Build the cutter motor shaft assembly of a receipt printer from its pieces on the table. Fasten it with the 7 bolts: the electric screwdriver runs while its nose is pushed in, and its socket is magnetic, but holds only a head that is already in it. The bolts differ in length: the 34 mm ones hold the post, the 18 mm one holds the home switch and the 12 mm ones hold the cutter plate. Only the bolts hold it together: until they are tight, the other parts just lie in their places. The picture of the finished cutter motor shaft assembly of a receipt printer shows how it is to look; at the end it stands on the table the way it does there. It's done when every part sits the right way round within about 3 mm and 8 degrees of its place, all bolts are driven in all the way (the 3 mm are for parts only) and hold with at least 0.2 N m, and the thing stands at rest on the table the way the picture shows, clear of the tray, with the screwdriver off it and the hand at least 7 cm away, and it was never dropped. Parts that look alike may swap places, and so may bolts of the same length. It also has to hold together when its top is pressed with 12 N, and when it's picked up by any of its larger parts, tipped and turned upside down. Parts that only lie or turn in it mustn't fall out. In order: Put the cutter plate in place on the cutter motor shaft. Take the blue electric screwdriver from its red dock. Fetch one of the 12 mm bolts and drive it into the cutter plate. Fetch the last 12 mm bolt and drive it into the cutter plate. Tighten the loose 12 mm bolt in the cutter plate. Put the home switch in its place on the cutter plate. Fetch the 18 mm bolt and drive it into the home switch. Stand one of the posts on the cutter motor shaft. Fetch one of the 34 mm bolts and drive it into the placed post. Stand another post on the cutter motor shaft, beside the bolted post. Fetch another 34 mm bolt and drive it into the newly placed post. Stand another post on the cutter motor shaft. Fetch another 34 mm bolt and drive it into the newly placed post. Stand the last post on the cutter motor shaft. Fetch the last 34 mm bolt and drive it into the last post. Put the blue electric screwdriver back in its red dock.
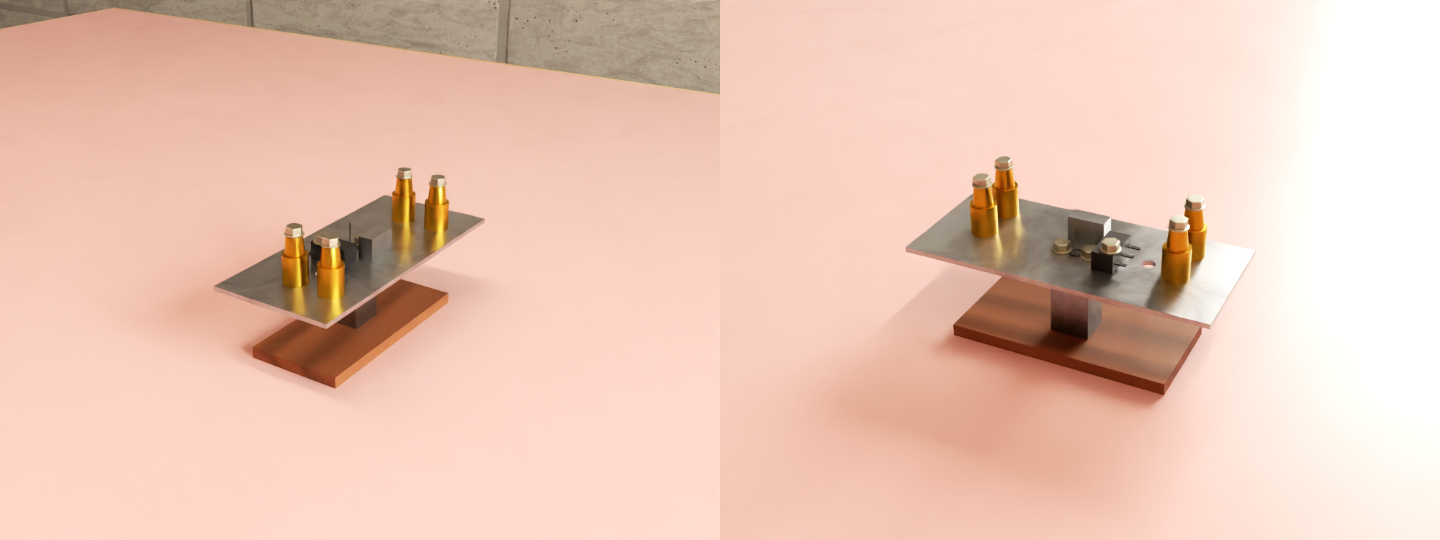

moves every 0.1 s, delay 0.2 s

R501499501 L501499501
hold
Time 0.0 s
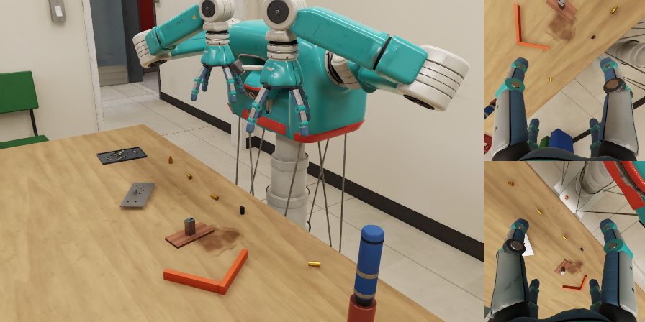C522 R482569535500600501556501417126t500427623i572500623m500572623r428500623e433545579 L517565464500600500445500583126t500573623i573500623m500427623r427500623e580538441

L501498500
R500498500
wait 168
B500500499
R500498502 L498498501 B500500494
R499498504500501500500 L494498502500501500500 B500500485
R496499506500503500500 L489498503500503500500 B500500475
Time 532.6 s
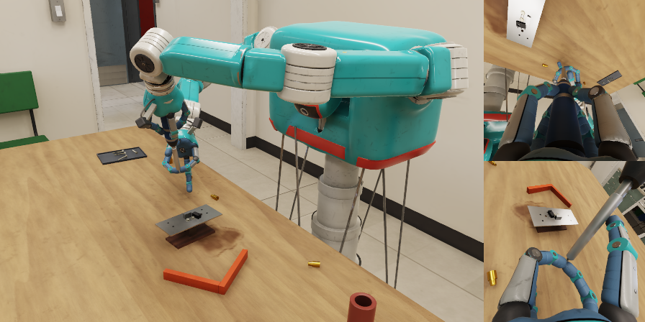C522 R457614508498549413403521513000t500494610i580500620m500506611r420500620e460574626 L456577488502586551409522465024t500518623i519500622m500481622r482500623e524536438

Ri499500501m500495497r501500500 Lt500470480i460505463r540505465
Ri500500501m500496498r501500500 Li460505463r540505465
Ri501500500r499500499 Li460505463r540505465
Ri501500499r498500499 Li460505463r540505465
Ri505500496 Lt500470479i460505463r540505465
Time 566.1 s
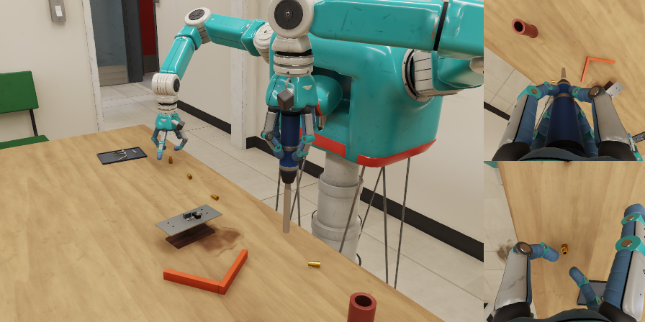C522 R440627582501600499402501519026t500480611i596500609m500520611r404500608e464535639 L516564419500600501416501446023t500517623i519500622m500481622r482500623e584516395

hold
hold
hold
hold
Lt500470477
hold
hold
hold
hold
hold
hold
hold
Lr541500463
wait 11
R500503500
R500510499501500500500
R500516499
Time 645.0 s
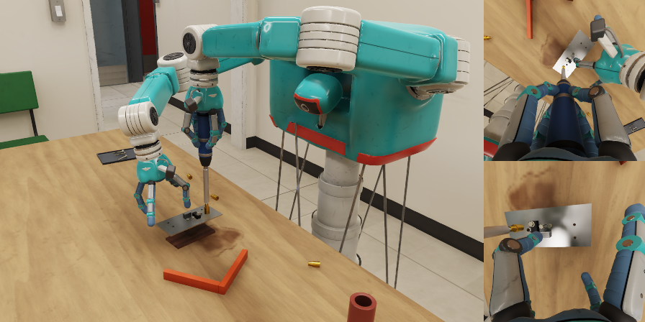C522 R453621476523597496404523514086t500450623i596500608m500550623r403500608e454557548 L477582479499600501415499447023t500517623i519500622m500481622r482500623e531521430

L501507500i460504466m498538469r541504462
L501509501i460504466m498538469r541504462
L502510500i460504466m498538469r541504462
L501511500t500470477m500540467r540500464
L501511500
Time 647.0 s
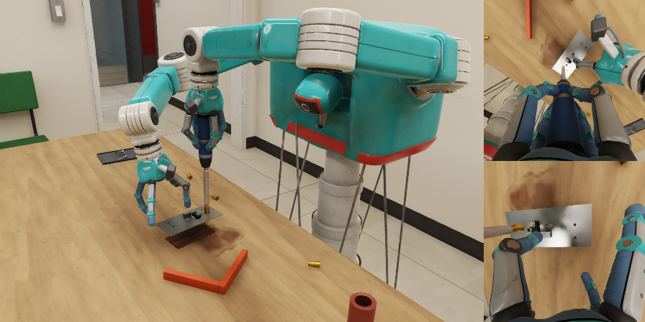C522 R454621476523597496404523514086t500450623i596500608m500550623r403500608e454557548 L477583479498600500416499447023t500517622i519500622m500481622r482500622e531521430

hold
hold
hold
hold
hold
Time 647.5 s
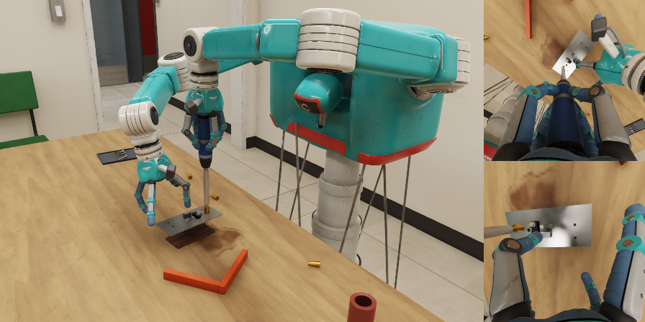C522 R454621476523597496404523514086t500450623i596500608m500550623r403500608e454557548 L477583479498600500416499446023t500517622i519500622m500481622r482500622e531522430

hold
hold
hold
hold
hold
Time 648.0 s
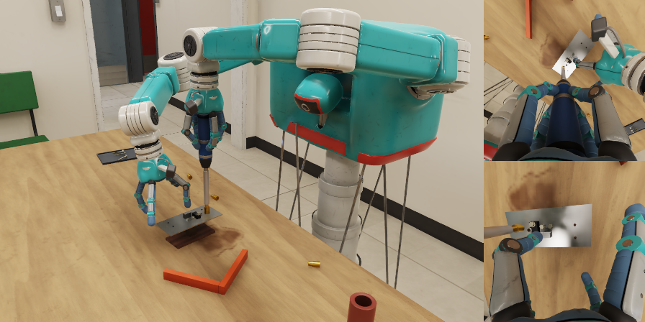C522 R454621476523597496404523514086t500450623i596500608m500550623r403500608e454557548 L477583479498600500416499446023t500517622i519500622m500481622r482500622e531522430

Le499517497
L501510499
L502503499
L502497500
L502496500
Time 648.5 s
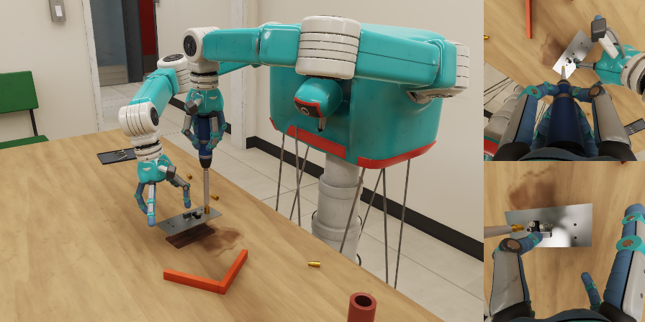C522 R453621476523597496404523514086t500450623i596500608m500550623r403500608e454558548 L477583479499600501416499446023t500517622i519500622m500481622r482500622e531524430

L502501500
L502511500
L502517501
L502514501
L501512500
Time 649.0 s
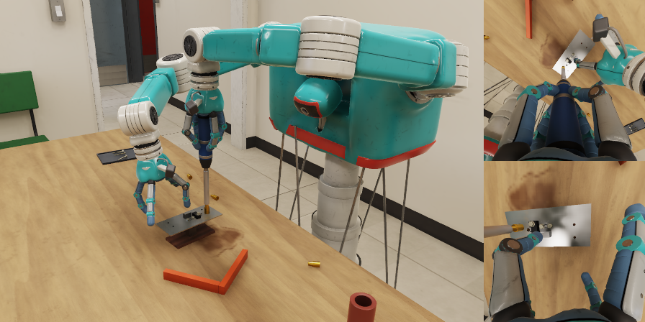C522 R453620476523597496404523514086t500450623i596500608m500550623r403500608e454558548 L477583479498600501416499446023t500517622i519500622m500481622r482500622e531524429

L501505499
L501500499
L501500500
hold
hold
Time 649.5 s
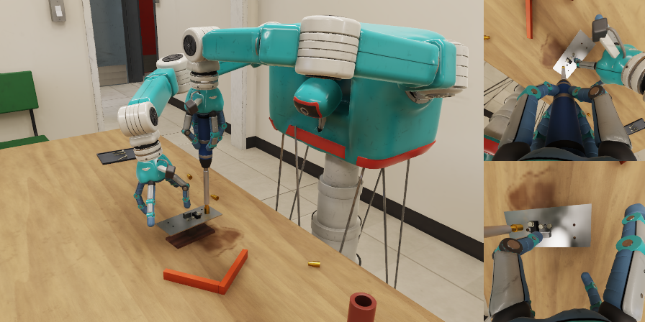C522 R453621475523597496404523514086t500450623i596500608m500550623r403500608e454558548 L477582479499600501416499446023t500517622i519500622m500481622r482500623e531524429

hold
hold
R501501501
R501505501
R501509501
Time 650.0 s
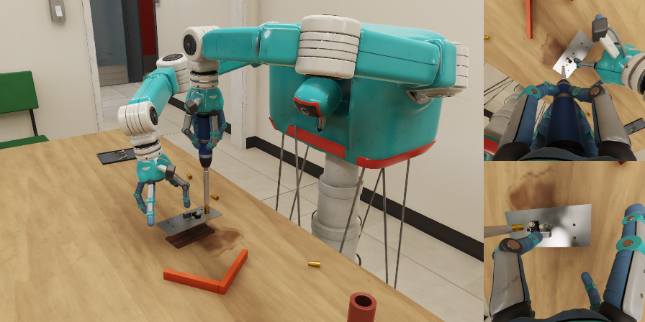C522 R453621475523597496404523514086t500450623i596500608m500550623r403500608e454558548 L477582479499600501416499446023t500517622i519500622m500481622r482500623e531524429

R501509501
R500507501 L502499500
R500504501 L501492500
R500503501 L500486500
R501503501 L500482501
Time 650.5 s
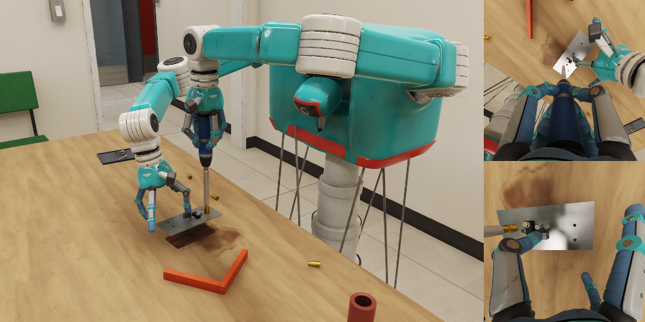C522 R453625476523597496404524514087t500449623i596500608m500550623r403500608e454560548 L477582479499600501416499446023t500517622i519500622m500481622r482500623e531523429

R501503501501500501500t500502501 L501485501
Rt500503501
L500496500
Rt500504501
hold
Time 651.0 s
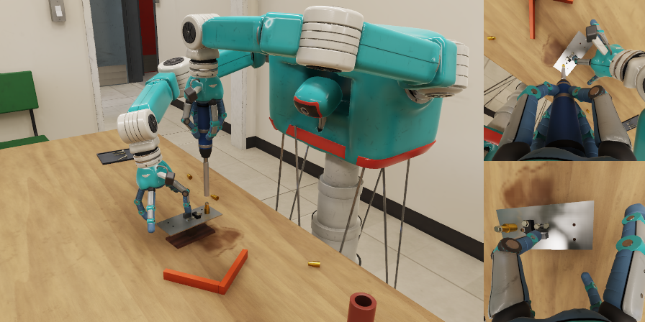C522 R453625476524597496404524514088t500448623i596500608m500550623r403500608e455560548 L477577479499600501415500447023t500517622i519500622m500481622r482500623e531521430

Rt500505501
hold
hold
Rt500505500
hold
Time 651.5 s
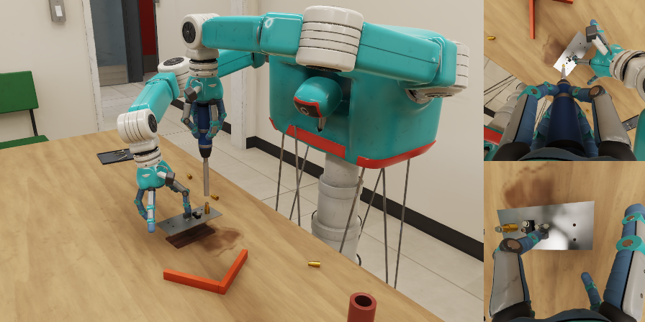C522 R453625476524597496404525514087t500449623i596500608m500550623r403500608e455560548 L477576479499600501415500447023t500517622i519500622m500481622r482500623e531521430

R501503501t500506500
hold
hold
hold
hold
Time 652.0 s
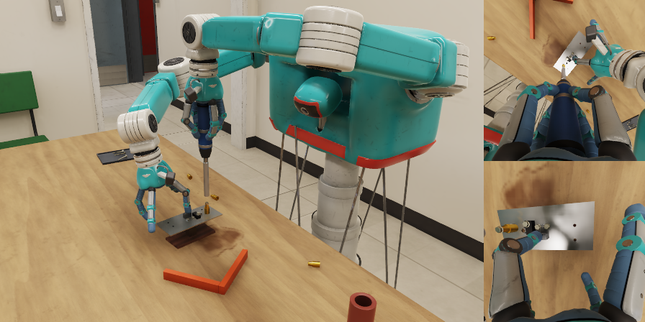C522 R454625476525597496404525514087t500449623i596500608m500550623r403500608e455560548 L477577479499600501415500447023t500517622i519500622m500481622r482500623e531521430

hold
Rt500506501
hold
hold
Rt500507500
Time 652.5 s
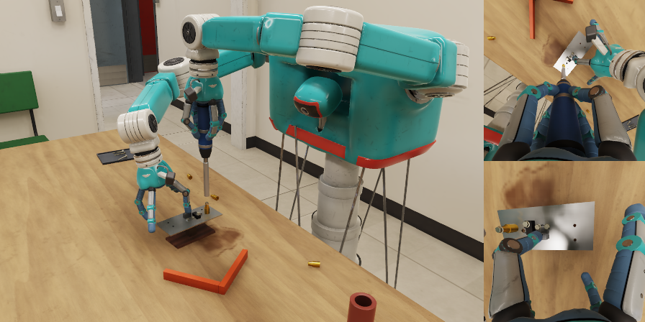C522 R454625476525597496404525514087t500449623i596500608m500550623r403500608e455560548 L477577479499600501415500447023t500517622i519500622m500481622r482500623e531521430

hold
hold
hold
hold
hold
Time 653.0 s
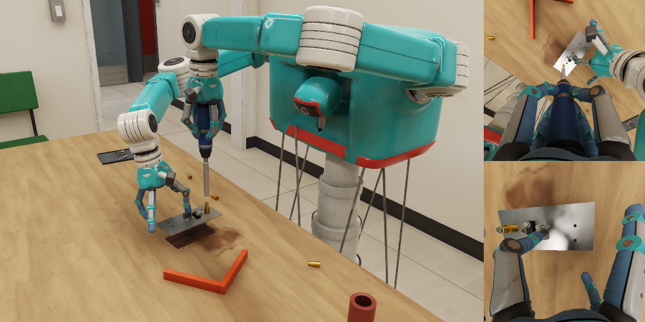C522 R454625476525597496404525514086t500450623i596500608m500550623r403500608e455560548 L477577479499600501415500447023t500517622i519500622m500481622r482500623e531521430

hold
hold
hold
hold
Rt500507500
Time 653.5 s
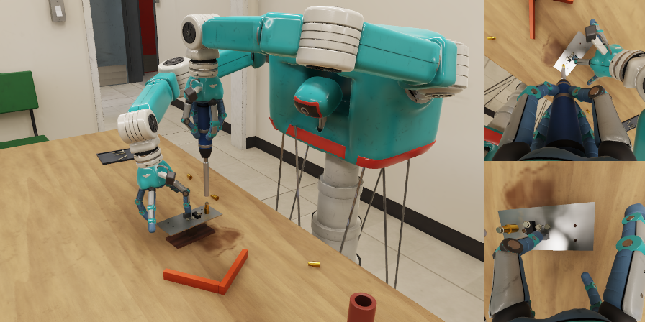C522 R454625476525597496404525514086t500450623i596500608m500550623r403500608e455560548 L477577479499600501415500447023t500517622i519500622m500481622r482500623e531521430

hold
hold
R500500501
R500496502
R500490501
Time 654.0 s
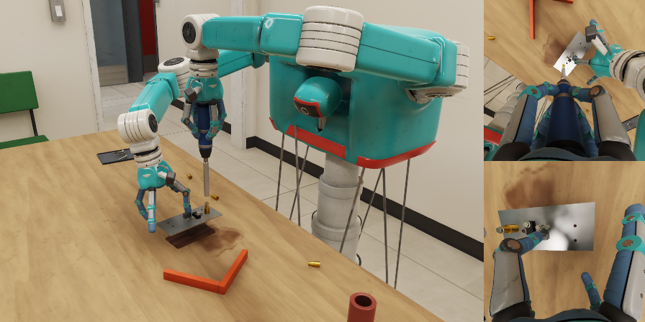C522 R454625476525597496404525514086t500450623i596500608m500550623r403500608e455560548 L477577479499600501415500447023t500517622i519500622m500481622r482500623e531521430

R500484500
R501486500t500497500
R501493501t500494500
hold
hold
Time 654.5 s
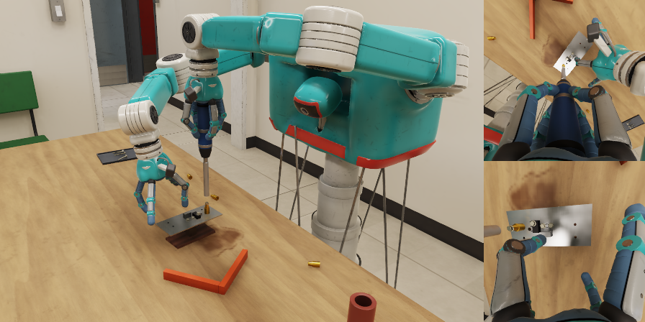C522 R454620476523597497404523514081t500455623i596500608m500550623r403500608e454558548 L477576479499600501415500447023t500517622i519500622m500481622r482500623e531521430

hold
Rt500499500
hold
Rt500498500m500502500
Rt500492501m500508501
Rt500487502m500516501
Rt500480500m500520500
Rt500486500m500516499
Rt500490498
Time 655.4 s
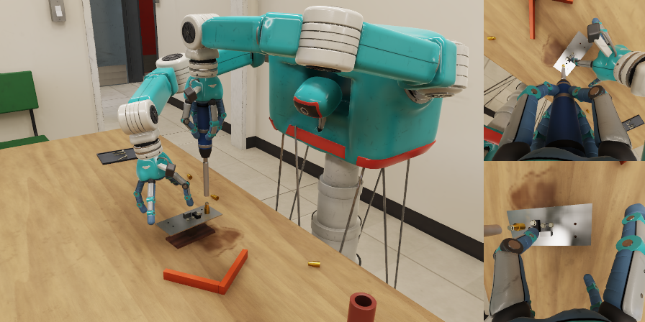C522 R453620476523597497404523514106t500441625i596500608m500560625r403500608e454558548 L477577479499600501415500447023t500517622i519500622m500481622r482500623e531521430

hold
hold
hold
hold
hold
hold
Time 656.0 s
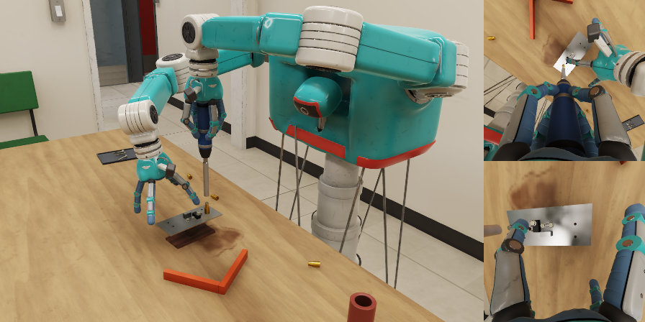C522 R453620476523597497404523514126t500427623i596500608m500573623r403500608e454558548 L477577479499600501415500447023t500517622i519500622m500481622r482500623e531521430

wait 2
R501498500t500505500m500496500 L502497500
R501494501t500513500m500488500 L507496493
R502491502499498500500 L512494485
R505489507499495501500t500511500m500490499 L519490474
R509489514499492503500t500507500m500490499 L524487465t500470478
R512492520498489504500t500505500m500489500 L527486459
R515495525498486504500t500505500m500488500 L529487457500500499500
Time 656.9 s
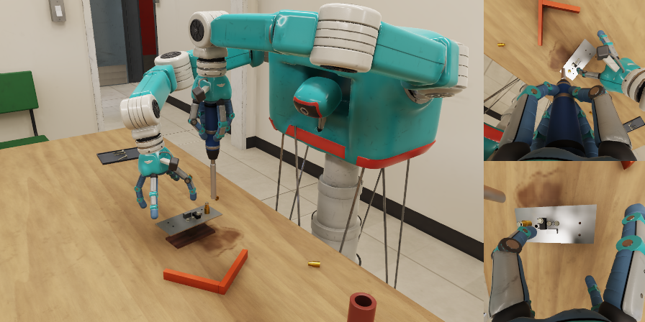C522 R455617478522597497403522509105t500441623i596500608m500559623r403500608e452556550 L483574470499600501416499447023t500517622i519500622m500481622r482500623e536519423

R517496529498484504500t500505500m500488500e489495526 L530488457
R517497530498483504500t500507500m500488500 L530488458
R517497530498483504500t500508500m500488500 L530489458
R517498529498483504500t500508500m500488500 L530490456
R517498529499483504500t500508500m500488500 L529490455499500499500
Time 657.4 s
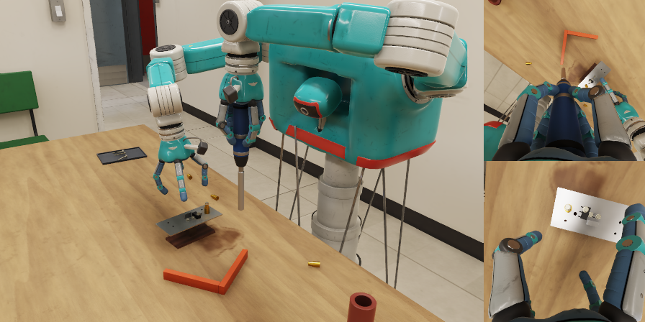C522 R463615492515599498403514480079t500450623i596500608m500543623r403500608e447554563 L498568446499600501416500447023t500517622i519500622m500481622r482500623e556517406

R517498529500483504500t500508500m500488500 L528489456
R517499529500483504500t500512500m500488500 L524490462
R517501529500483505500t500512500m500489500 L521492470
R516504528500484504500t500512500m500494500e498496515 L515493480
R515507527500485503500t500512500m500495500 L509494488
